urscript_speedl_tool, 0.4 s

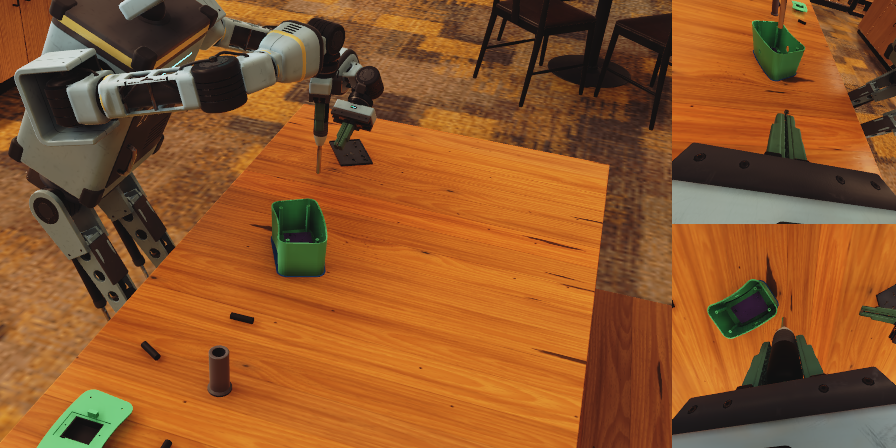R 14 863 1746, 1 100 1, 9 -1 100, 34. L 69 1027 1949, -37 53 -77, -90 0 43, 2. Base. Camera 1923, 3 55 84, 100 -6 0

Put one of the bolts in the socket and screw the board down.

speedl(in_tool([0.000, 0.000, 0.000, 0.00, 0.00, 0.00]), a=5) # right
rq_move(255) # right
speedl(in_tool([0.069, -0.042, 0.107, 0.24, 0.41, -0.11]), a=5) # left
rq_move(254) # left
set_base([0.000, 0.000, 0.000])
